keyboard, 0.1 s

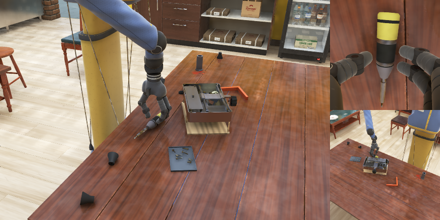R -44 709 1223, 0 100 0, 85 0 -52, 43, tips 0 -33 175, 15 33 177, -15 33 177. Base. Camera 757, 0 48 87, 100 -1 0

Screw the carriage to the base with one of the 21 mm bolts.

> f7 z10
